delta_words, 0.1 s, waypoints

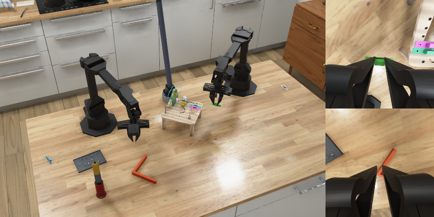R -156 1175 1218, -1 99 -14, 99 3 10, 9. L 276 1170 1500, 0 100 1, -93 -1 35, 17. Camera 1310, -1 63 78, 100 1 0

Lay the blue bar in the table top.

R left 83 down 7 near 30 tipnear 1 ccw 6 tipleft 3 L left 82 up 5 near 25 tipnear 1 cw 4 close 5
